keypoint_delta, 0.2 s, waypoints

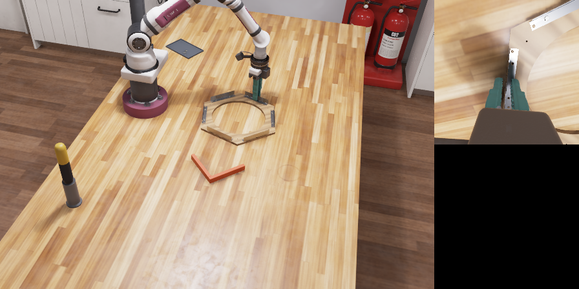R 176 1081 1506, 1 100 -1, -55 0 -83, 12. Camera 1107, 1 66 75, 100 -2 0

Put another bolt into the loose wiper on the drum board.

R500492500
